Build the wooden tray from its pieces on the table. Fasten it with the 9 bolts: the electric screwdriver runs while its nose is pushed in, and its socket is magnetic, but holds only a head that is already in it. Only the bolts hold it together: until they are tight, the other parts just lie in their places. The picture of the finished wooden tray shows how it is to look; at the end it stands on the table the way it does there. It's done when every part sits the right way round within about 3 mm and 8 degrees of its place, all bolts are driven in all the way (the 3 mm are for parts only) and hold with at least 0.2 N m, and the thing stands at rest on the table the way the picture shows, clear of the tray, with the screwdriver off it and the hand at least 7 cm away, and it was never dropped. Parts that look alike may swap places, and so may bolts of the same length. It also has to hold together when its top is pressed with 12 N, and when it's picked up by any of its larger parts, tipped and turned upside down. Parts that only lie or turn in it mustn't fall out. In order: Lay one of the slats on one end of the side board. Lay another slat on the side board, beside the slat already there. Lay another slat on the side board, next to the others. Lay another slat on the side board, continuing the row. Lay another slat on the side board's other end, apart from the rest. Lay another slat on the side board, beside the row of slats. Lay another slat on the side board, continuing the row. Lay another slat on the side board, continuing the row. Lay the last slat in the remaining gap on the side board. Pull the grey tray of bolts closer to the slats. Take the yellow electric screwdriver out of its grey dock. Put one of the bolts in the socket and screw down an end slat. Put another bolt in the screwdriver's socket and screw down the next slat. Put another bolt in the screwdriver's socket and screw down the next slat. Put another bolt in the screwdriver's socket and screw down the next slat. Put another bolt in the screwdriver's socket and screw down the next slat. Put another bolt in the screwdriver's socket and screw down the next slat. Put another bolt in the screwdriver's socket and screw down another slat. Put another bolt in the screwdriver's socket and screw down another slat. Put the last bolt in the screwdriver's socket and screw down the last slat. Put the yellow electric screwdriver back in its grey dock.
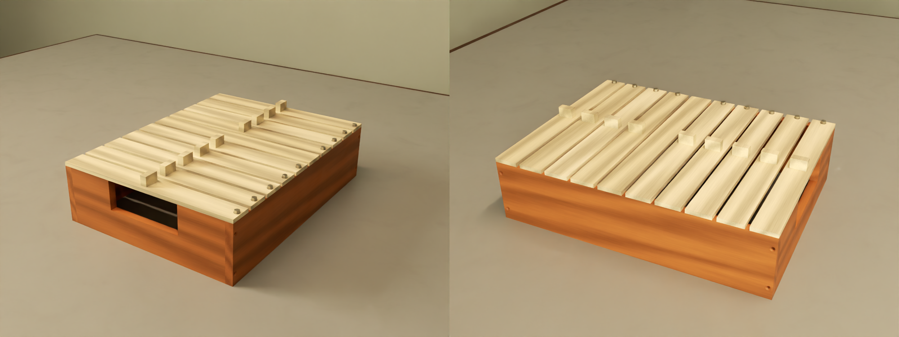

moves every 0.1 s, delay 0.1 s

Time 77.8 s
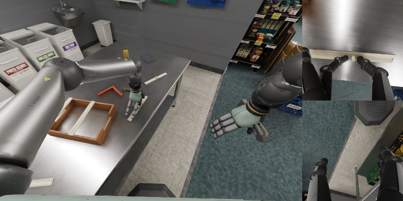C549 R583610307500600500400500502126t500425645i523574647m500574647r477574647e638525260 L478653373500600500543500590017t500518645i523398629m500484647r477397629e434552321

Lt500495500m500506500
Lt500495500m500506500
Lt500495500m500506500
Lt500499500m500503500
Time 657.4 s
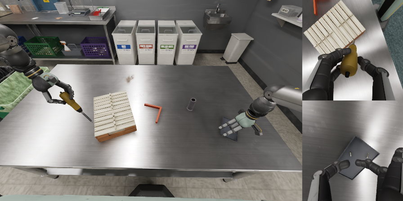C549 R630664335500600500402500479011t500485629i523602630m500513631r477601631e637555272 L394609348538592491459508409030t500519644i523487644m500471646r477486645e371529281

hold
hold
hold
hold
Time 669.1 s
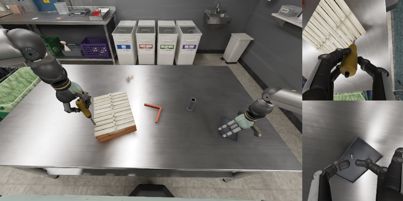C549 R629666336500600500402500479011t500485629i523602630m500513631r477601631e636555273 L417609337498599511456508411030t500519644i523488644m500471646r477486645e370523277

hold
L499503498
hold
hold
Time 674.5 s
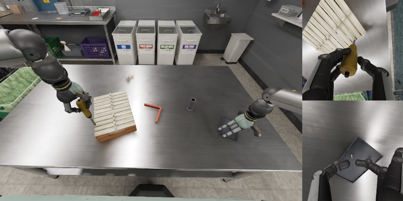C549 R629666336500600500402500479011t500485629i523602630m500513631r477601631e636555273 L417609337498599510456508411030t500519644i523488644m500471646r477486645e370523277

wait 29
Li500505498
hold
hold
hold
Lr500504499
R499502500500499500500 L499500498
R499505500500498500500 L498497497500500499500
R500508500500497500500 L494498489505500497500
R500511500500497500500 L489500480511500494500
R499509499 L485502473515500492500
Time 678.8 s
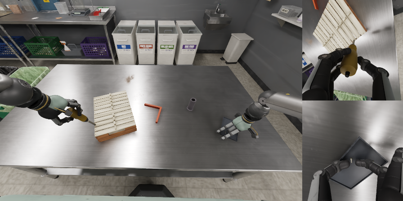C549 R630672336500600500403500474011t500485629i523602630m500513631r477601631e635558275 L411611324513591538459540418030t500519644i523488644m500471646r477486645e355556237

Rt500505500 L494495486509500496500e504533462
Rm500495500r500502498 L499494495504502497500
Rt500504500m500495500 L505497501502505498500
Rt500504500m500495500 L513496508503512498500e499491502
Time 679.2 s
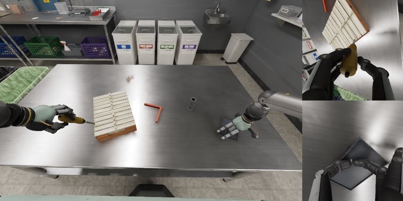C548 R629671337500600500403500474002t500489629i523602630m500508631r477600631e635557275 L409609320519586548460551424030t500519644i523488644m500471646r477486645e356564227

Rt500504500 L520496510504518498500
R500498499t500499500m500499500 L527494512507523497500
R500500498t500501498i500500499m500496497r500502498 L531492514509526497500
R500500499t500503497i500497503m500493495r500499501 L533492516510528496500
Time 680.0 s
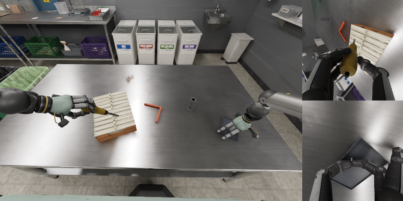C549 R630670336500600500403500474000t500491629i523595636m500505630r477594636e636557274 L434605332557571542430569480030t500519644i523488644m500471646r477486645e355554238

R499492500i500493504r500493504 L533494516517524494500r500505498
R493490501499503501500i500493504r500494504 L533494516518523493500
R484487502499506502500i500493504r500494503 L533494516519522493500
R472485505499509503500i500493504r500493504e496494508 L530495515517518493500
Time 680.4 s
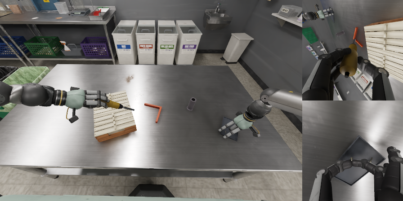C549 R628667337499600499403499477000t500491629i523586641m500505630r477587641e636556274 L449603340576556533436574522030t500519644i523488644m500471646r477486645e356548251

R464485505498512504500i500493504r500495503 L527496512514514494500
R458485506497515505500i500494503r500495502 L521500508510509495500
R454486506497516506500r500497501 L517503505506505497500
R454487506497516505500 L511504502
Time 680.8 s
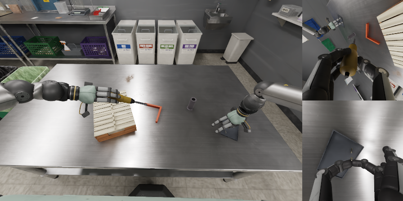C549 R611660339493600497400492496000t500491629i523579645m500505630r477580644e633554278 L459602345585545527448572546030t500519644i523488644m500471646r477486645e359546261

R455486507496516505500r500498501 L507502501
R454486508496516506500
R453487507496517506500e487499518
R452487507495517505500 Le501500502
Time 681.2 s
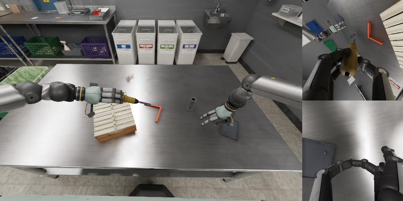C549 R591655343484599495403485520000t500491629i523578645m500505630r477578645e629554285 L462603345586544527448571547030t500519644i523488644m500471646r477486645e360545264

R451485508495516505500
R451485507494516505500
R451484508494517505500e482499520
R452486509494517505500 Le501499503
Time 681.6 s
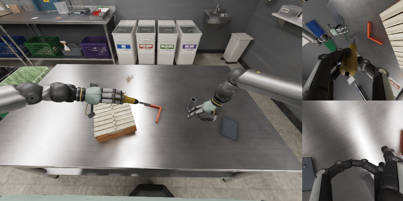C549 R570649346475597492413481545000t500491629i523578645m500505630r477578645e622555293 L462604345586544527448571547030t500519644i523488644m500471646r477486645e360547263

R453485510494516505500e479502520
R454485509493516505500
R454488506492516504500
R453485509493516504500 L501497499i500504499
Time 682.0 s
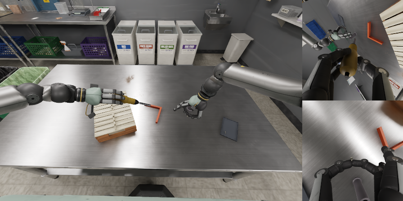C549 R549644351467594489428482567000t500491629i523578645m500505630r477578645e613557301 L462604345586544527448571547030t500519644i523488644m500471646r477486645e360547263

R453486508493515504500
R453485508493515505500
R453486509492515504500
R455487508492514504500e470501517
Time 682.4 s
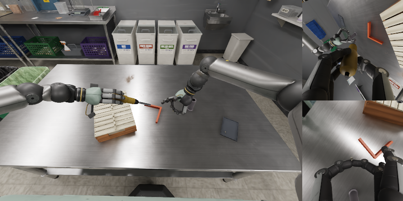C549 R529638355459590487446487583000t500491629i523578645m500505630r477578645e602559308 L462604345586544527448571547030t500519644i523488644m500471646r477486645e360547263

R455488507492514504500
R460489505492513504500
R466490503493511503500
R477491503495508502500
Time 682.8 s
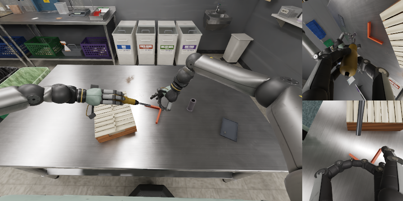C549 R510634358451586485465497593000t500491629i523578645m500505630r477578645e592562313 L462606345586544527448571547030t500519644i523488644m500471646r477486645e360547264

R486494502497505501500
R494497500
R499498499500501501500
hold
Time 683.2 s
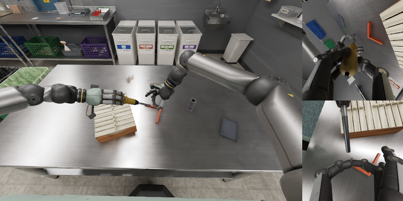C549 R504632359449585484471500596000t500491629i523578645m500505630r477578645e589562314 L462606345586544527448571547030t500519644i523488644m500471646r477486645e360547264

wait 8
Lr500506498
hold
hold
hold
hold
hold
hold
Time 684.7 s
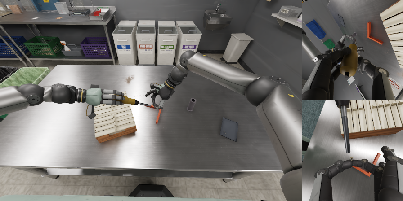C549 R504632359449585485471500596000t500491629i523578645m500505630r477578645e589562313 L462606345586544527448571547030t500519644i523488644m500471646r477486645e360547264

hold
L501498499
L503498501
L504498503
L505498504
L505499504
L505500502
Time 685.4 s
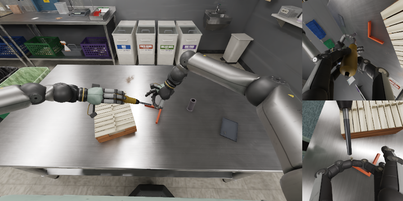C549 R504632359449585485471500596000t500491629i523578645m500505630r477578645e589562313 L464605347586544527448571547030t500519644i523488644m500471646r477486645e361547266

L505500501
L505500500
L505501500
L505502499
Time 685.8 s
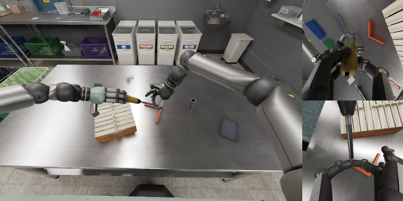C549 R504632359449585485471500596000t500491629i523578645m500505631r477578645e589562313 L465606348586544527448571547030t500519644i523488644m500471646r477486645e362547268

L505502499
L506502499
L507502500
R499497498 L506502499
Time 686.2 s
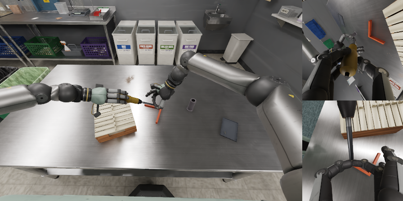C549 R504633359449585485471500596000t500491629i523578645m500505631r477578645e589562313 L467607348586544527448571547030t500519644i523488644m500471646r477486645e362547269

L505502499
hold
hold
L504500498
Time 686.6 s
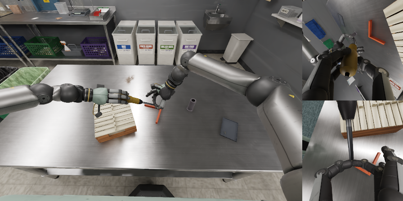C549 R505633359449585485471500596000t500491629i523578645m500505631r477578645e589562313 L467608348586544527448571547030t500519644i523488644m500471646r477486645e362547270

hold
hold
L503499499
L500498498
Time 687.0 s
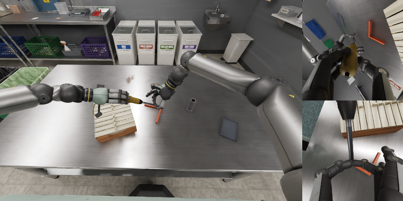C549 R505633359449585485471500596000t500491629i523578645m500505631r477578645e589563313 L467608348586544527448572547030t500519644i523488644m500471646r477486645e362547270

L498497497
L500497497
L502498498
hold
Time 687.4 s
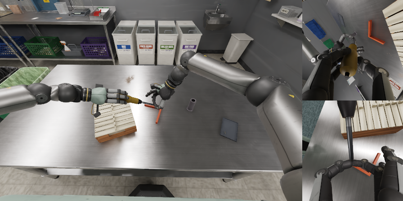C549 R504632359449585485471500596000t500491629i523578645m500505631r477578645e589562313 L466607348586544527448571547030t500519644i523488644m500471646r477486645e362547269

hold
hold
Lr500506497
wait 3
L502499499
L500498498
L499497498
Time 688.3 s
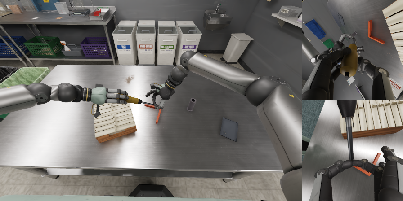C549 R504632359449585485471500596000t500491629i523578645m500505631r477578645e589562313 L466607348586544527448571547030t500519644i523488644m500471646r477486645e362547268

L498496498
L497496498
R501499499 L497496497
L496495497
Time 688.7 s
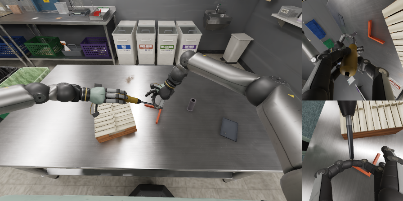C549 R504632359449585485471500596000t500491629i523578645m500505631r477578645e589562313 L465606348586544527448571547030t500519644i523488644m500471646r477486645e361547267

L495494497
L496495497
R501500498 L498497497
hold
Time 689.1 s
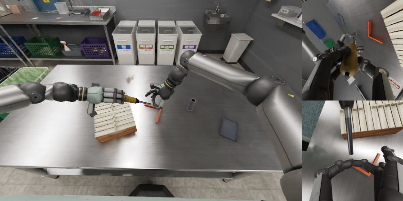C549 R504632359449585485471500596000t500491629i523578645m500505631r477578645e589562313 L463605347586544527448571547030t500519644i523488644m500471646r477486645e360547265

hold
R501499499
hold
L501498499
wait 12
L501499499
L503500499
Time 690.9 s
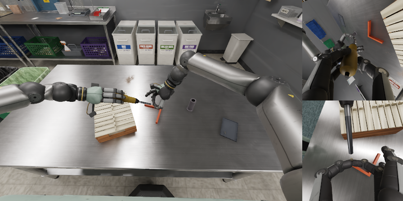C549 R504632359449585485471500596000t500491629i523578645m500505631r477578645e589562313 L463605347586544527448571547030t500519644i523488644m500471646r477486645e360547265

L505501500
L507501500
R501498499 L507502500
L506502500
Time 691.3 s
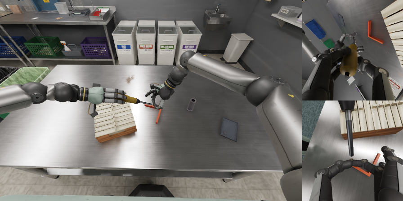C549 R504632359449585485471500596000t500491629i523578645m500505631r477578645e589562313 L465606347586544527448571547030t500519644i523488644m500471646r477486645e361547267

L505501500
L505501500
L506502500i500503499
L507502501
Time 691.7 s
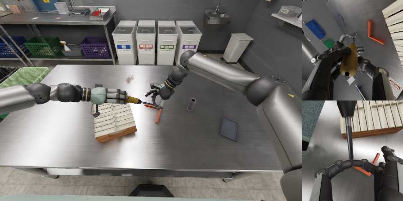C549 R504632359449585485471500596000t500491629i523578645m500505631r477578645e589562313 L466607348586544527448571547030t500519644i523488644m500471646r477486645e362548269

R499498498 L507502501
L507502500
Lr500506498
R497497498 L505501498
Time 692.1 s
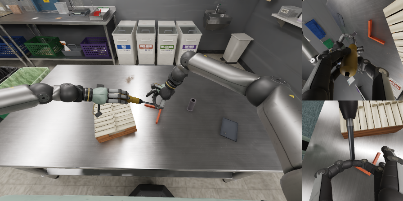C549 R505633359449585485471500596000t500491629i523578645m500505631r477578645e589562313 L467608349586544527448571547030t500519644i523488644m500471646r477486645e362548270

R497496498
Rm500494496
R497496498t500504498i500503498m500495497r500503498
Rt500503498i500505497r500505497
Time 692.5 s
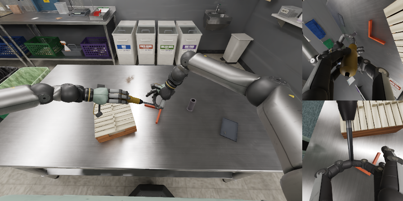C549 R505633359449585485471500596000t500491629i523578645m500504630r477578645e589563313 L468608349586544527448571547030t500519644i523488644m500471646r477486645e363548270

Ri500506497r500507497
Rt500504497i500505498 L504500499
hold
hold
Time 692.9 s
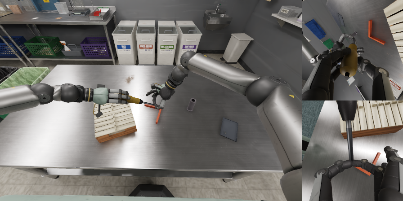C549 R505633359449585485471500596000t500491629i523584642m500504630r477585642e589563313 L468608349586544527448571547030t500519644i523488644m500471646r477486645e363548270

Ri500499500 L502500498
L499497496
L498496496
Rr500500499
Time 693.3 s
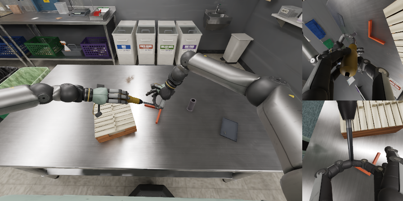C549 R504633359449585485471500596000t500491629i523584642m500504630r477585642e589562313 L467607348586544527448571547030t500519644i523488644m500471646r477486645e362548269

hold
Rt500505497m500494496r500499500
Ri500498501m500493496r500498501
Rt500506496i500497502m500492495r500496502
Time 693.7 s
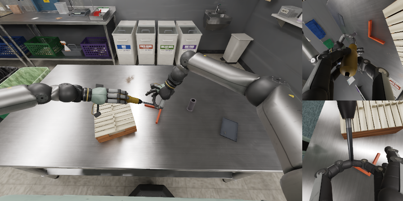C549 R504632359449585485471500596000t500491629i523584642m500504630r477584642e589562313 L466607348586544527448571547030t500519644i523488644m500471646r477486645e362548269

Ri500496502r500496502 L502498498
Ri500496502r500496502
Rr500497502
Ri500498501
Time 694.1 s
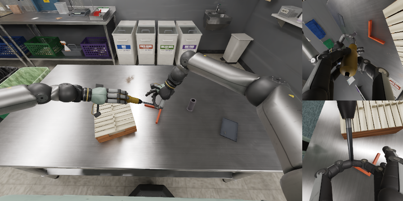C549 R504632359449585485471500596000t500491629i523579644m500504630r477579644e589562313 L466607348586544527448571547030t500519644i523488644m500471646r477486645e362548269

Rr500498501
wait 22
Rm500492496
hold
R500499498t500504497m500494497
Rt500502499m500498499
Rt500499500m500501500 L501498498
hold
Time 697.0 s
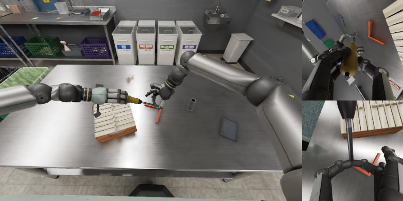C549 R504632359449585485471500596000t500491629i523578645m500505631r477577645e589562313 L466607348586544527448571547030t500519644i523488644m500471646r477486645e362548269

Rt500499500m500501500 L500498498
R501499499t500498500m500502500 L498497498
R503500500t500496500m500504500 L496495498
R506502500t500494500i500508496m500508500r500508496 L493493497
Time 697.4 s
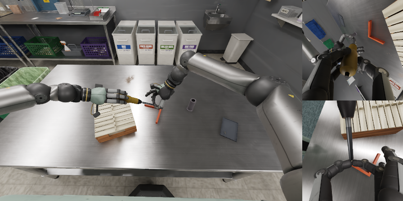C549 R504632359449585485471500596000t500489629i523578645m500507631r477577645e589562313 L465607348586544527448571547030t500519644i523488644m500471646r477486645e361548267

R508503499i500516491r500514492 L491492496
R509503498502496500500t500498500i500516490r500516490 L492494497498500500500
R512502497505491500500i500515490r500513491 L492497498495499501500e501494501
R520503495511483500500i500510493r500510493 L486498500489497503500
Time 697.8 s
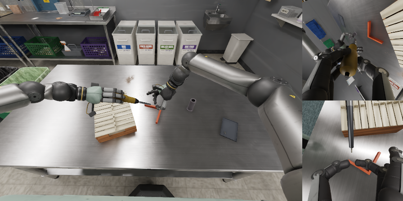C549 R508635359450585484465497594011t500485629i523595635m500513631r477593636e591563313 L461606347585546526447573544030t500519644i523488644m500471646r477486645e360548265

R528505492516475501500i500507495 L479498500484496505500
R535508490519468501500r500505497 L472498500480495506500
R540508491521463501500r500504497 L467497500477494508500
R540508490520462500500i500501499 L464497501476492509500
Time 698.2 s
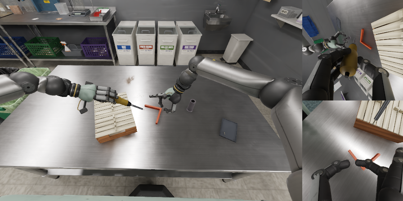C549 R522639356456589487428474564011t500485629i523602630m500513631r477601630e600560309 L449607347579559517438576518030t500519644i523488644m500471646r477486645e361545265

R539508490520461500500r500501499 L463497502475490510500e508483514
R540509490520460500500r500503498 L462497502474489512500
R540510490518460500500 L462497502475488513500
R540509490517459499500r500502498e515487490 L461498501476487514500
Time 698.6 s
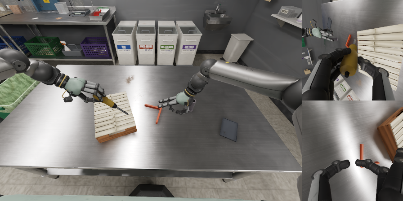C549 R539642352463592489407463504011t500485629i523602629m500513631r477602630e610555303 L432606348566575504427565480030t500519644i523488644m500471646r477486645e364537271

R539509489517459499500 L461501500477486515500e519480527
R539508489516459499500 L462500500478486516500
R539507490515459499500 L464498500480486516500
R539510489514459498500 L466501499482486516500
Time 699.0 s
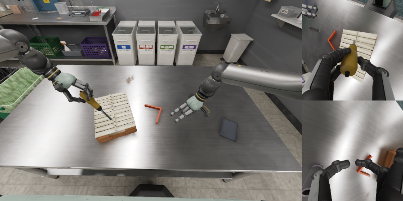C549 R556647348470595491423471443011t500485629i523602629m500513631r477603629e617549298 L415607348549587490423537448030t500519644i523488644m500471646r477486645e372529281

R538507491514458498500 L469499500484487515500
R539508490512458498500 L474501500488489513500e526486524
R539508489511458497500 L480504500491492510500
R539508489511458497500 L488505499495495506500
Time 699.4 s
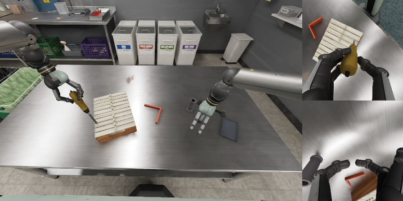C549 R572649344478597493472487405011t500485629i523602629m500513631r477603629e623546291 L403607349536591480429512431030t500519644i523488644m500471646r477486645e380523289

R539508490511457497500 L494505498498498503500
R539510490509456497500 L498503498
R540510490508456496500e509502488 L500500499500500501500
R540509490508456496500e511508486 Le505499505
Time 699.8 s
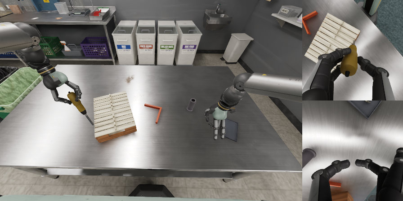C549 R589653340486599496535501406011t500485629i523602629m500513631r477603629e628544286 L402608349533592479430509429030t500519644i523488644m500471646r477486645e381523291

R540509489507456496500
R540508490506456496500e510506487 L501497498500500500500
R539510489504457495500 Le503502504
R536510491504460495500
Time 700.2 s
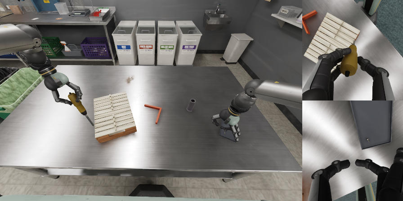C549 R607659337495600498585504447011t500485629i523602629m500513631r477603629e633550278 L402611349533592478430508429030t500519644i523488644m500471646r477486645e381524291

R530511492503465496500
R521510495502474497500
R514515495501484498500
R507513497501492499500
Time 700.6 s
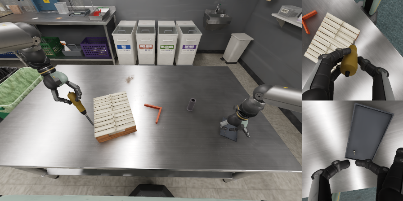C549 R617664334499600500599501484011t500485629i523602629m500513631r477603629e635550275 L402610349533592478430508429030t500519644i523488644m500471646r477486645e381524291

R502509499
R500504499 L500498499
hold
hold
